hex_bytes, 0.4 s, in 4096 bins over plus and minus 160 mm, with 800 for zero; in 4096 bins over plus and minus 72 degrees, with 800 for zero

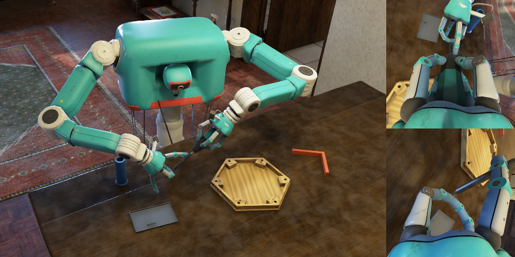R -36 1012 1131, 68 71 20, 43 -16 -89, 0, tips 0 -4 110, 85 0 116, 0 5 111, -86 0 117. L 69 897 1169, -67 72 -20, -74 -63 24, 26, tips 0 20 121, 19 0 122, 0 -20 122, -20 0 122. Base. Camera 1104, 2 58 81, 100 -4 0

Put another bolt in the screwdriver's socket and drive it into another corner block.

800800800800800800FFF8008008008008008008008008008008008008177EB8027F67F343BE90800800800800800800800800800800800800800800800
